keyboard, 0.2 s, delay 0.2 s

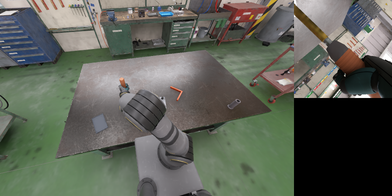R -132 499 501, 43 9 90, -90 5 43, 0, tips 30 55 85, 17 30 60, 4 29 59. Base. Camera 1542, 0 80 59, 100 0 0

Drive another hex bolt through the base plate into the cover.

-
